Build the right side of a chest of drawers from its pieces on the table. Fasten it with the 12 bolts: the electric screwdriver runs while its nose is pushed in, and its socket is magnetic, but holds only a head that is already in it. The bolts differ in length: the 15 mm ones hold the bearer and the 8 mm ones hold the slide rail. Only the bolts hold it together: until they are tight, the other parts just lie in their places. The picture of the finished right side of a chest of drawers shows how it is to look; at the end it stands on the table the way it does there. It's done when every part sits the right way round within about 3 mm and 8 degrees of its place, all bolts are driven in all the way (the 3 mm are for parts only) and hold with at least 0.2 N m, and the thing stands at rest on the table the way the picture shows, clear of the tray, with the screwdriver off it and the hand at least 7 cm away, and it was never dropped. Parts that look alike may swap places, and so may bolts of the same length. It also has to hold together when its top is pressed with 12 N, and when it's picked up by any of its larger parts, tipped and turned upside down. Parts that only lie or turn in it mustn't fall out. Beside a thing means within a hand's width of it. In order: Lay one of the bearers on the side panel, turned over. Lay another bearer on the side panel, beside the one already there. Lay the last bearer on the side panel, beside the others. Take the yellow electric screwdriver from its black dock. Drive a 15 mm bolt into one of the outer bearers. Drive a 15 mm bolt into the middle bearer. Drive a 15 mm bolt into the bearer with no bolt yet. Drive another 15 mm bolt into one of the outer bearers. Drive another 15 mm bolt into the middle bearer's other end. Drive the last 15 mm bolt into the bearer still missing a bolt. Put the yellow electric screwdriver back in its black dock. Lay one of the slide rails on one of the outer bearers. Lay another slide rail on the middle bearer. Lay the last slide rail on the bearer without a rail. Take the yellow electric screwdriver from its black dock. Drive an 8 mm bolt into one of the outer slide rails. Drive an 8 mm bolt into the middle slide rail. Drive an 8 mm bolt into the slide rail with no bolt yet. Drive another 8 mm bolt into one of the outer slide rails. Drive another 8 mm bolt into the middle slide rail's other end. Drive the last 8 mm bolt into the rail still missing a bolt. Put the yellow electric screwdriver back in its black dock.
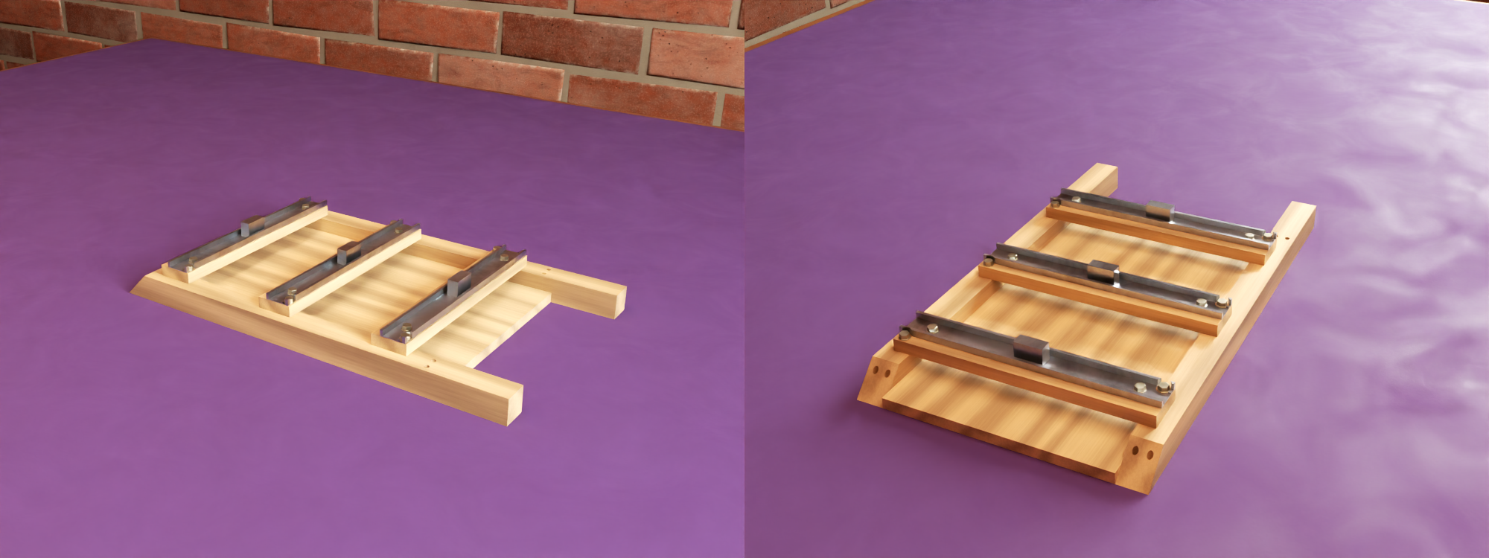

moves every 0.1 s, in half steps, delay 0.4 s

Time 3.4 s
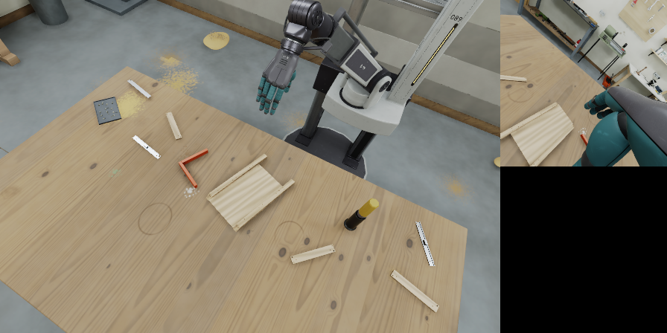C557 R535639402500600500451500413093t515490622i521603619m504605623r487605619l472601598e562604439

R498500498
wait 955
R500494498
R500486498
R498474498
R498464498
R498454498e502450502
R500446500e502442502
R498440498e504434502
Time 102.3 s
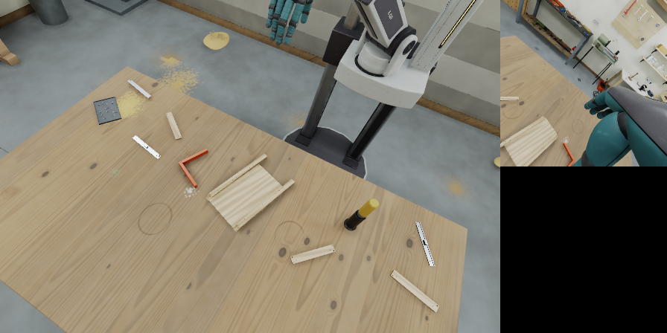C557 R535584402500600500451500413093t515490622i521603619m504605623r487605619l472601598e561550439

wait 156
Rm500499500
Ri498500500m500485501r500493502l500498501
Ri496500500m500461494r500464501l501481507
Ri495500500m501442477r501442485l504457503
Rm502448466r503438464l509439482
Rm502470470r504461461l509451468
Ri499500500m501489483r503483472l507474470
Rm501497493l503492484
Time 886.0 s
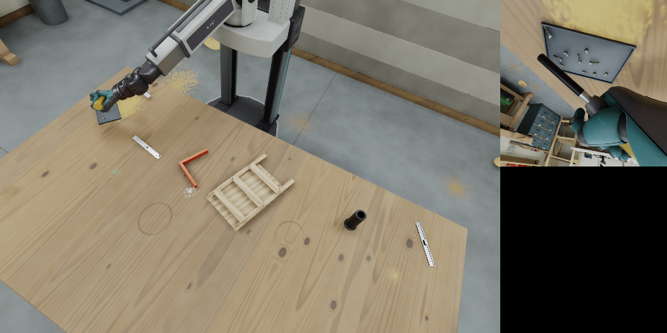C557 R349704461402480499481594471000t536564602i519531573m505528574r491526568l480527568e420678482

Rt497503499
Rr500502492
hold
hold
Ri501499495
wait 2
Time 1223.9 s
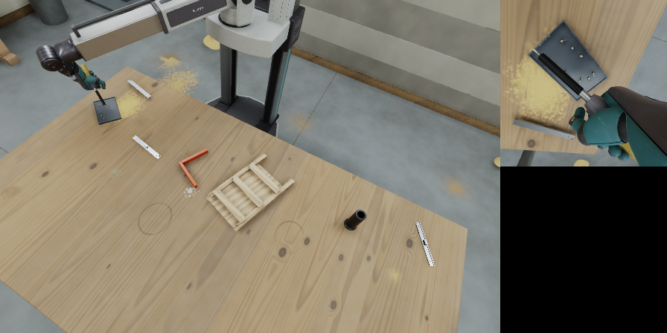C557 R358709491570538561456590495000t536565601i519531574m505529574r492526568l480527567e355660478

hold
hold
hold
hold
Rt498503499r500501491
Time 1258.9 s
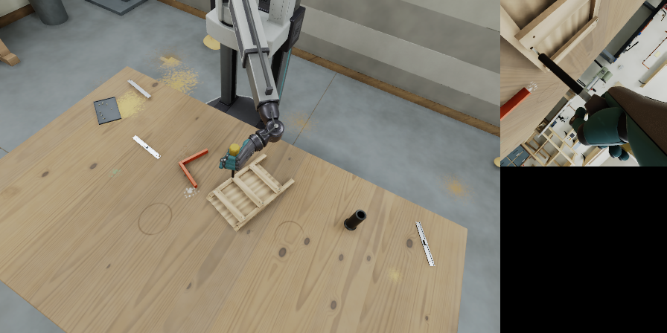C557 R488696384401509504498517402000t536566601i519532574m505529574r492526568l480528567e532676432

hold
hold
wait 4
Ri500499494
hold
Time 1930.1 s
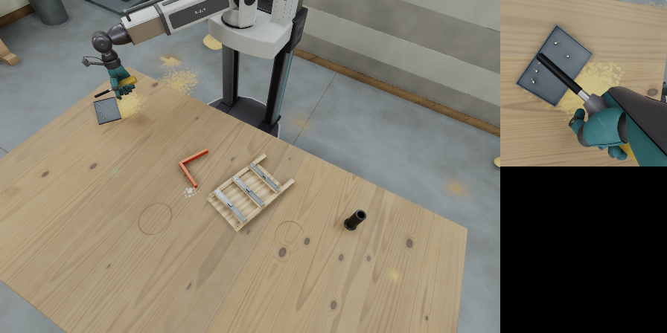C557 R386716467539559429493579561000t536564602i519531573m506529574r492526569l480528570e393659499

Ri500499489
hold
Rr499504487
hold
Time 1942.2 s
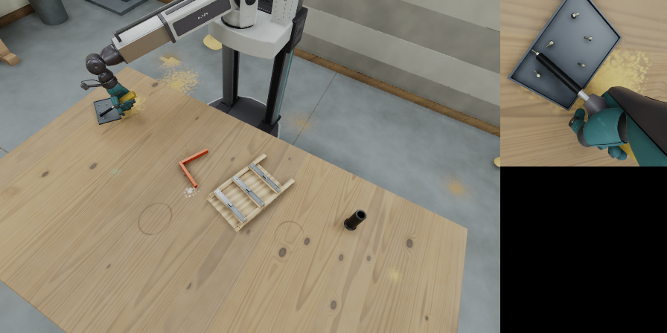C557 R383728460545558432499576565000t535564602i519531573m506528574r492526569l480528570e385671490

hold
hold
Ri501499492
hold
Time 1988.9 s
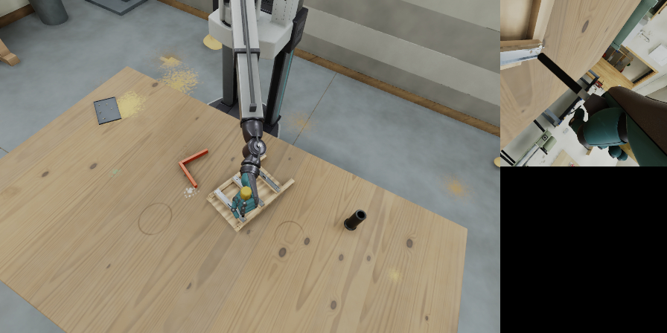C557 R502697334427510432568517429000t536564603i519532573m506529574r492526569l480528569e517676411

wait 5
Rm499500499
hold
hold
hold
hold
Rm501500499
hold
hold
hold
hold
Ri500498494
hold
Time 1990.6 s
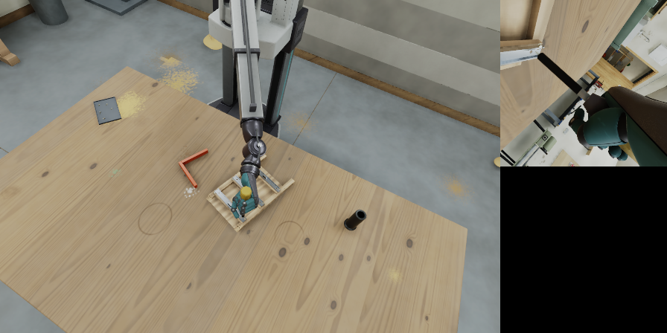C557 R502697334427510432568517429000t536564603i519531574m506529574r492526569l480528569e517676411

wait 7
Ri501499494
Rm500500498
hold
hold
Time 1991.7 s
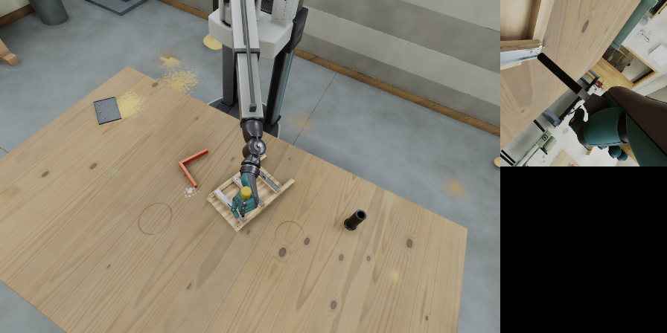C557 R502697334427510432568517429000t536564603i519531574m506529574r492526569l480528569e517676411

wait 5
Rm499500499
hold
hold
Ri500500493m500500499
Rr499503487
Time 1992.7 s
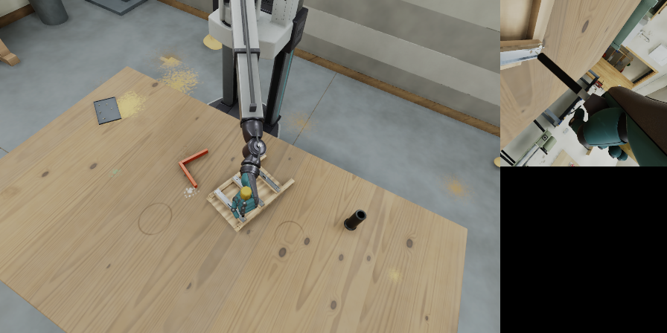C557 R502697334427510432568517429000t536564603i519531574m506529574r492526569l480528569e517676411

hold
Rm501500499
hold
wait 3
Ri501499494
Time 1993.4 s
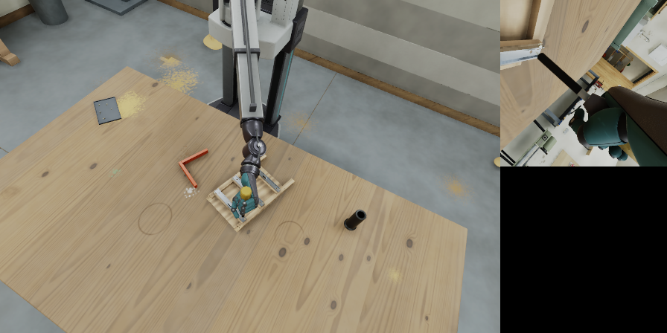C557 R502697334427510432568517429000t536564603i519532573m506529574r491526569l480528569e517676411

Rr500504487
hold
hold
hold
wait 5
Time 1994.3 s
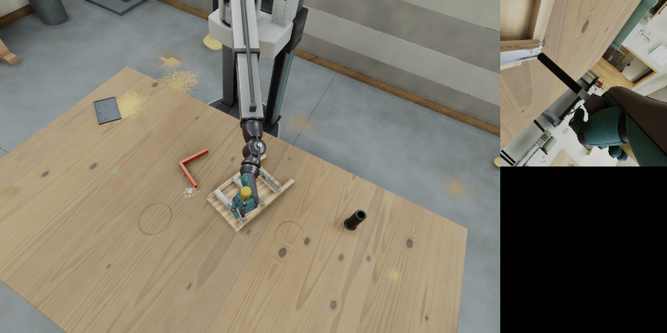C557 R502697334427510432568517429000t536564603i519532573m506529574r492526569l480528569e517676411

Rm499500499
hold
hold
hold
hold
Rm501500499r500503486
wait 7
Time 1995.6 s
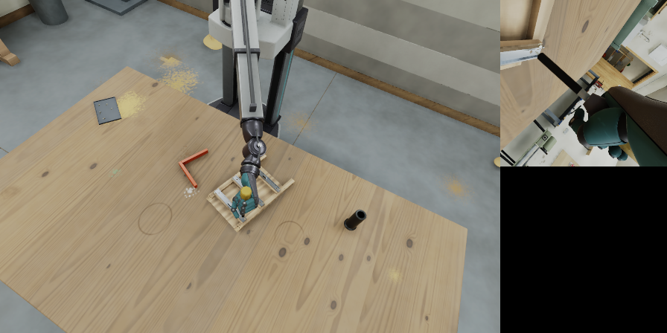C557 R502697334427510432568517429000t536564603i519531574m505528574r492526569l480528569e517676411

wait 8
Rm499499499
hold
Ri501498494
hold
hold
Rm501500499
hold
hold
Ri500499494m500501498
hold
hold
hold
Rm500500499
R496500500
R494500498
R492500498
R492500498
R494502500
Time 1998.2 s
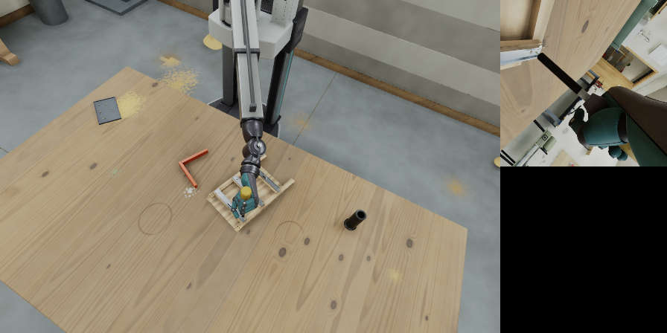C557 R502697334427510432568517429000t536564603i519531574m505529574r492526569l480528569e517677411

R496504500
hold
Ri501499493
hold
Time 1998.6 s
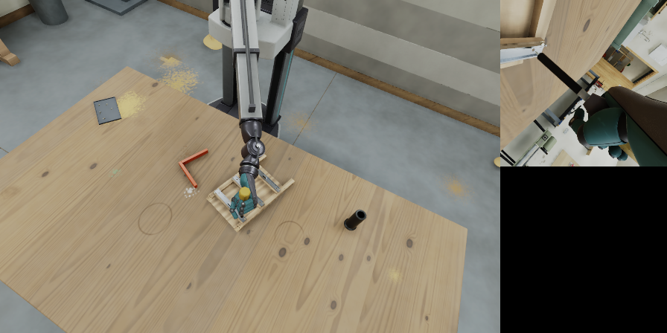C557 R501697334427510432568517429000t536564603i519531574m505529574r492526569l480528569e516677410

hold
hold
hold
hold
hold
Rm500499499
hold
Ri501500494
hold
hold
Rm500500499
hold
hold
hold
Ri500499493
Rm500501499r499504487
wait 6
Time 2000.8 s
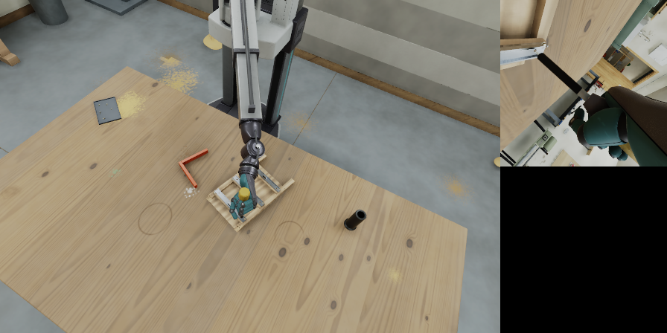C557 R501698334427510432568517429000t536564603i519531573m506529574r492526569l480528569e516677410

Rr500503487
Rm500500498
hold
hold
hold
Rm501499499r500503486
Ri501499494
hold
hold
Rm500500498
hold
Rm499500498
hold
hold
hold
Rm500500499
hold
hold
hold
hold
Ri500498494
hold
hold
hold
hold
hold
hold
hold
Ri501499493
Rm501501499
hold
hold
Rm500500499
hold
hold
hold
hold
hold
hold
hold
hold
Ri501500494m499499499
hold
hold
hold
hold
hold
hold
Rm501500498
hold
Ri500499493
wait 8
Ri501499494
Rm499501499
hold
hold
Rm500500499
hold
hold
hold
hold
hold
Rm501499499
hold
hold
hold
hold
hold
hold
Rm500500498
hold
Ri500498494
hold
hold
Rm499500499
hold
hold
hold
Rm500501499
Ri501499494
hold
hold
Rm501500499
hold
hold
hold
hold
Rm500499498
Ri500500493
hold
hold
hold
hold
hold
Ri501499494
hold
hold
Rm499500499
hold
R496500502
R498502502
R500504500
hold
R498504500m501500499
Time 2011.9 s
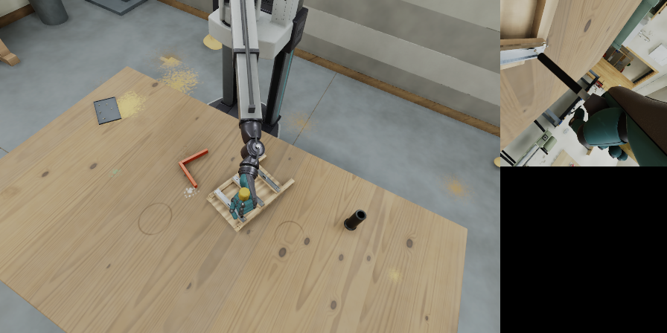C557 R501698334427510432568517429000t536564603i519531573m505529574r492526569l480528569e516677411

hold
R498502500
R498502500
R500502500
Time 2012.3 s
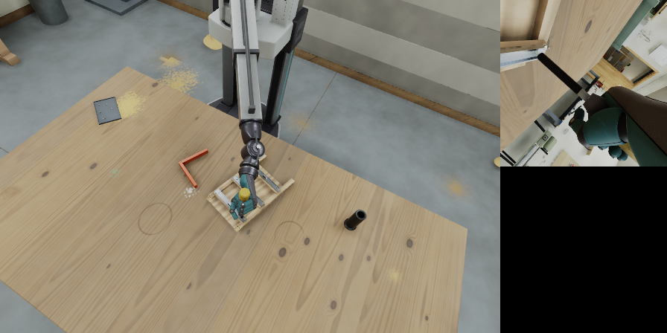C557 R501698334427510432568517429000t536564603i519531573m505529574r492526569l480528569e517678410

R498498500
R498498500
hold
hold
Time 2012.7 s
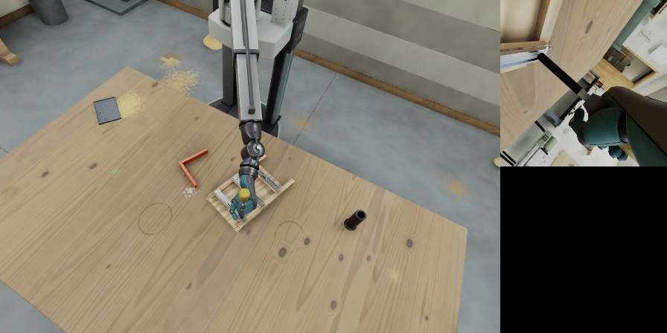C557 R501699333427510432568517429000t536564603i519531573m506529574r492526569l480528569e517679410

hold
hold
hold
hold
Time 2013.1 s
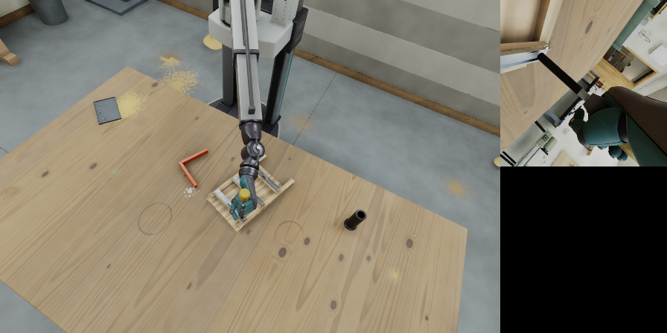C557 R501699333427510432568517429000t536564603i519531573m506529574r492526569l480528569e517679410

hold
hold
hold
Rm499501499
hold
hold
Rm500500499
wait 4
Rm501499499r499503487
hold
hold
hold
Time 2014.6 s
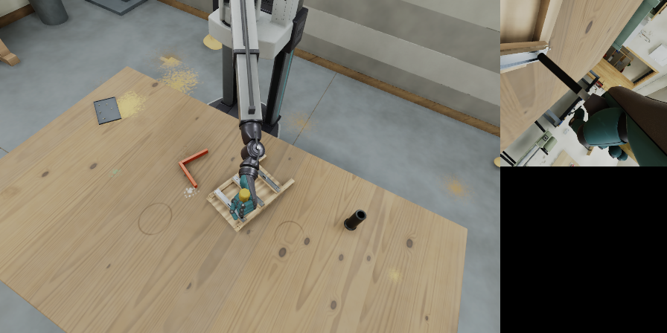C557 R501699333427510432568517429000t536564603i519531573m506529574r491526569l480528569e517679410

hold
hold
hold
hold
Rr500503487
hold
Rm499500499
hold
hold
Rm500500498
hold
hold
hold
Rr500504487
hold
hold
hold
Rm501500499
hold
Rr500503486
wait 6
Rm499501499
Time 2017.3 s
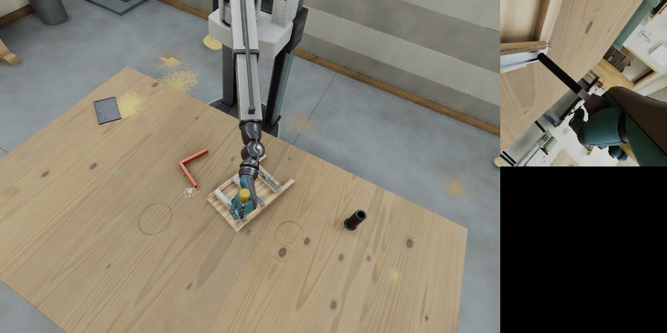C557 R501699333427510432568517429000t536564603i519531573m506529574r492526569l480528569e517679410

hold
hold
Rm500500499
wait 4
Rm500499499
hold
hold
hold
Rm501500498
hold
hold
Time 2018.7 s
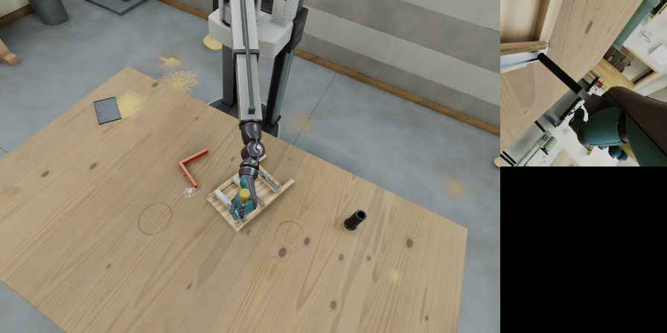C557 R501699333427510432568517429000t536564603i519531573m505529574r492526569l480528569e517679410

hold
hold
hold
hold
Rm499500499
hold
hold
hold
hold
Rr499503486
hold
hold
Rm501500499
hold
hold
hold
Rr500503486
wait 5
Rm499500499
hold
hold
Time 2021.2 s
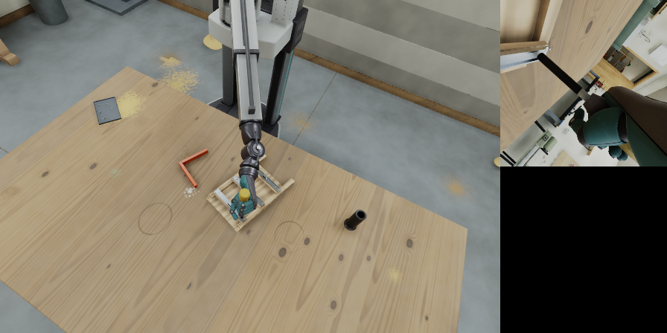C557 R501699333427510432568517429000t536564603i519531573m506529574r492526569l480528569e517679410

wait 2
Ri500498494
hold
Rm501500499
Rr500504486
hold
Ri501499494
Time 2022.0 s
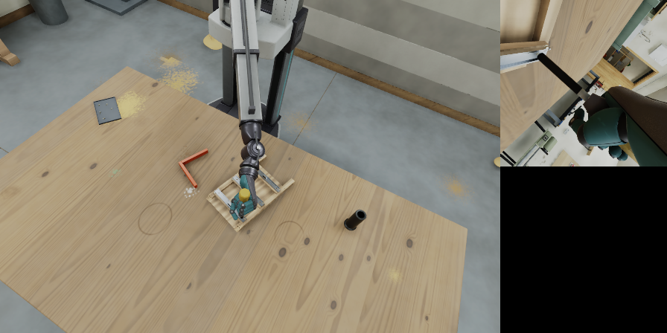C557 R501699333427510432568517429000t536564603i519531574m505529574r492526569l480528569e517679410

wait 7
Rm499500499
R498498502
R498496504
R500496504
Ri500500494
R500498502
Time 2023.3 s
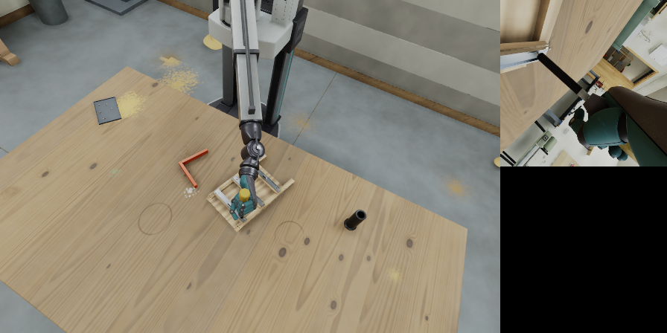C557 R501699333427510432568517429000t536564603i519531574m505529574r492526569l480528569e517679410

Rm501500499
hold
R496498500i501499494
hold
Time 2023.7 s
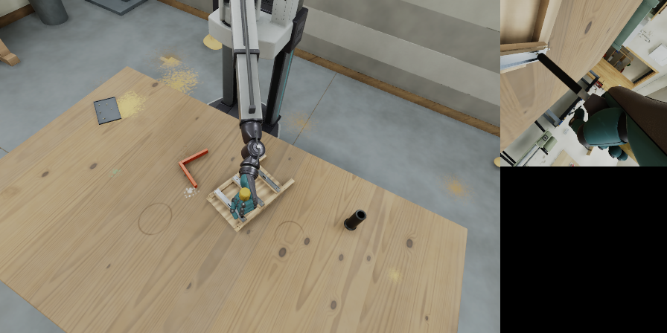C557 R502699334427510432568517429000t536564603i519532574m505529574r492526569l480528569e517678411

hold
hold
Rr500503486
hold
hold
hold
Rm500500498
hold
hold
hold
hold
hold
Rm499500499
hold
hold
hold
hold
Rm501500499
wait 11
Rr499503487
Rm500499499
hold
hold
hold
hold
hold
Rm499500499
hold
Rr500503486
hold
Rm500501498
hold
Rm501501499
Rm501500499
hold
hold
hold
hold
Rr500504487
hold
hold
hold
hold
hold
Rm500499499r500503486
hold
hold
hold
hold
hold
hold
hold
hold
Rm500500498
hold
hold
hold
hold
Rm500501499
hold
hold
hold
hold
Rm500500499
hold
hold
hold
Rm500499499
Ri501498493
hold
hold
hold
hold
hold
Rm500500498
Ri501499493r499503486
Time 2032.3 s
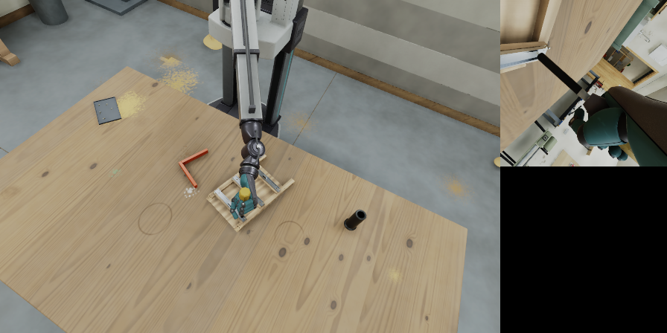C557 R502699334427510432568517429000t536564603i519532574m505529574r492526569l480528569e517678411

hold
hold
hold
hold
hold
Rr500503486
hold
Ri500499493
Rm500501499
hold
hold
hold
Rm500500499
hold
Ri501500494
hold
hold
Rm500499499
hold
hold
hold
hold
Rr500503486
hold
R498498500
hold
hold
Ri500499493
Rm500500498
hold
hold
hold
Ri501499494m501501499
hold
hold
hold
hold
Rm500500499
hold
Rm499500499
hold
hold
Rm500499499
hold
hold
hold
Rm500500498
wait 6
Rr500504487
hold
hold
hold
Rm501500499
hold
hold
hold
hold
Rr500503486
Ri500498494m500500499
hold
Rm499500499
hold
hold
hold
hold
Rm500501499
Ri501499493
hold
hold
hold
Rm501500499
Rr499503486
hold
Rm500499499
hold
hold
Ri501500494
hold
Rr500503486
hold
hold
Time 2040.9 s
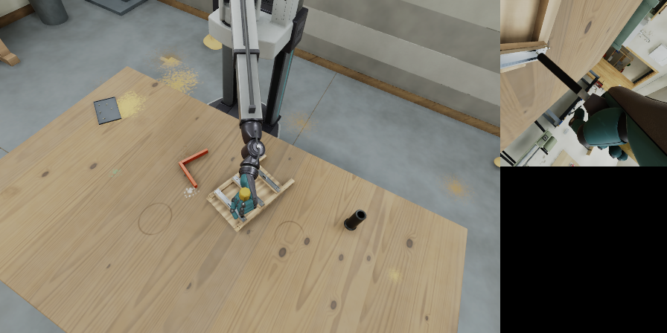C557 R502699334427510432568517429000t536564603i519532573m505529574r492526569l480528569e517678411

hold
hold
hold
hold
hold
hold
Rm500500498
hold
hold
hold
Ri500499493
Rm499501499
hold
hold
Rr500503486
hold
Rm501500499
hold
hold
Rm500499499
Ri501499494
hold
hold
hold
hold
hold
hold
hold
hold
hold
hold
hold
Rm501500498
hold
hold
hold
hold
Rm499500499
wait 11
Rm501501499
hold
Ri501498493
hold
hold
hold
Rm500500498
hold
hold
Rm499499499
hold
Ri500499494
hold
hold
hold
hold
hold
hold
hold
Rm501500499
hold
hold
hold
hold
hold
hold
hold
Ri501500493
hold
hold
Rm499501498
hold
Ri501499494
hold
Rm500500499
hold
Rr500504487
hold
Rm501499499
hold
hold
hold
hold
hold
Rr500503486
hold
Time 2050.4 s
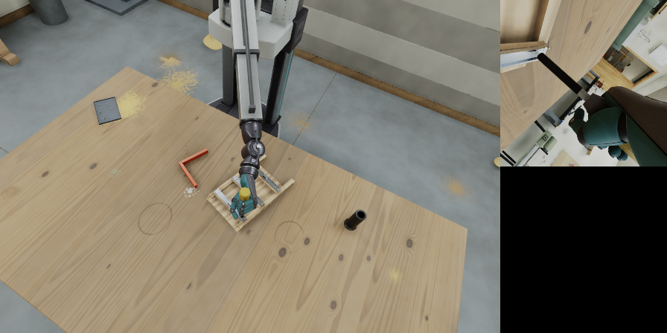C557 R502699334427510432568517429000t536564603i519532573m505529574r492526569l480528569e517678411

hold
Ri500499494
hold
Rm499500498
hold
Rr499503486
Rm500500499
hold
hold
hold
hold
hold
Rr500503486
Rm501500499
hold
hold
hold
hold
Ri501499494
hold
hold
hold
Rm499500499
hold
hold
hold
Rr500503486
hold
hold
hold
Rm501500499
hold
hold
hold
hold
hold
hold
hold
Ri501498493
hold
Rm499500499
hold
hold
hold
Ri500499493
hold
hold
Rm501500499
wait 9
Ri501499493
hold
hold
Rm499500499
hold
hold
Ri501500494
hold
hold
Rm501499499
hold
hold
hold
hold
Rm500500498
hold
hold
hold
hold
Rm500501499
Ri500499493
hold
hold
hold
hold
hold
hold
Rm499500499
hold
hold
Rm500499499
Ri501499494
hold
hold
hold
Rm501500498
hold
hold
hold
Rm500500499
hold
hold
hold
Rr500504487
hold
hold
hold
hold
hold
hold
hold
Rr500503486
hold
Rm499501499
hold
hold
Ri501498493m500500499
hold
hold
hold
Rr499503486
hold
Rm501499499
hold
hold
Ri500499493
hold
Rr500503486
hold
hold
hold
hold
hold
Rm499500498
hold
hold
hold
hold
Ri501500494
Rm501501499
hold
hold
hold
Rr500503486
hold
Rm500500499
hold
hold
Rm500499499
Ri501499493
hold
hold
hold
hold
Rm499500498
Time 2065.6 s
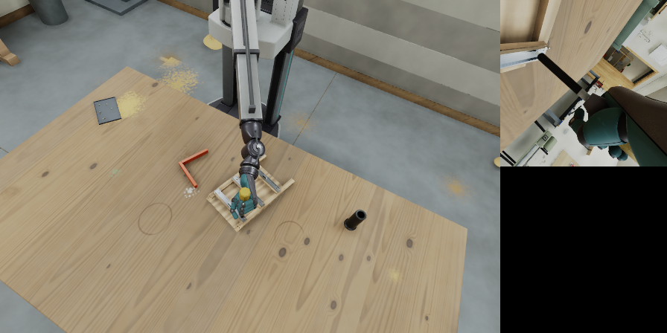C557 R502699334427510432568517429000t536564603i519532573m506529574r492526569l480528569e517678411

hold
hold
hold
hold
hold
Rm501500499
hold
hold
hold
Ri500499493
hold
hold
hold
hold
hold
hold
hold
hold
hold
Ri501498494
hold
hold
hold
hold
hold
Rm499500499
hold
hold
Ri500499493
hold
Rm501500499
hold
hold
hold
Ri501499493
hold
hold
hold
hold
hold
hold
hold
hold
Ri501500493
hold
Rm500501500
hold
hold
hold
hold
Rm499500499
Ri501499494
Rm500499498
hold
hold
hold
hold
hold
hold
hold
hold
Ri500499494
hold
hold
hold
hold
hold
hold
hold
hold
hold
hold
hold
hold
hold
hold
hold
hold
Ri501499493
hold
Rr500503487
hold
hold
hold
hold
hold
Rm501500499
hold
hold
hold
hold
hold
Rm500499499
Rm499499499
hold
hold
Rm500500499
hold
hold
hold
hold
hold
hold
Ri500498494m500501498
hold
hold
hold
hold
hold
Ri501499493r499503487
hold
Rm501499499
hold
hold
hold
Rm500500499
hold
hold
Rm499500499r500503486
hold
hold
Ri501500493
hold
hold
hold
hold
Rm501500498
hold
hold
Rr500504487
hold
Rm500500499
hold
hold
Rr500503486
Ri500499494
hold
hold
hold
Rm499500499
hold
hold
hold
hold
Ri501499494
Rm501500499
hold
hold
hold
hold
hold
hold
hold
hold
hold
hold
hold
hold
hold
hold
hold
hold
hold
Rm499500499r499503486
hold
hold
hold
hold
Rm501500499r500503486
hold
hold
hold
hold
hold
hold
hold
Ri501498493
Rm500499498
hold
hold
hold
Ri500499493m500500499r500503486
hold
hold
hold
hold
hold
hold
hold
hold
hold
Rm500501499
Ri501499493
hold
hold
hold
hold
Ri501500493m500500499
hold
hold
Rm500499499
hold
hold
hold
hold
hold
Ri501499494
hold
hold
hold
hold
hold
Rm500500498
hold
hold
Ri500499494
hold
hold
hold
hold
hold
hold
hold
hold
Rm500501499
hold
hold
hold
Rm500500499
hold
hold
Rm500499499
Ri501499493
hold
hold
hold
hold
hold
hold
hold
hold
hold
Rm500500498
hold
hold
hold
hold
hold
hold
Rm500500499
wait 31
Rm501500499
hold
hold
hold
hold
Rm500500499
hold
Ri500498494m499500499
hold
hold
hold
hold
hold
Ri501499493
